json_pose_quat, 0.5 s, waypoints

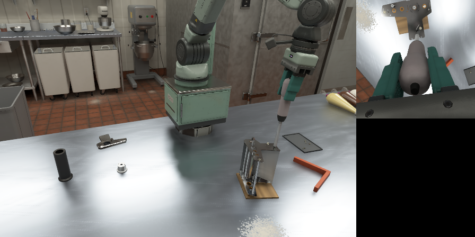R 466 69 337, -5 -12 -99, -94 33 1, 35. Camera 975 -466 579, -84 32 -44, 35 94 1
{"arm": {"position": [0.466, 0.069, 0.337], "rotation": [0.055, 0.579, -0.813, 0.034], "gripper": 0.035}}

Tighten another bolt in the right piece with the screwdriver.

{"arm": {"position": [0.467, 0.069, 0.333], "rotation": [0.052, 0.578, -0.813, 0.038], "gripper": 0.000}}
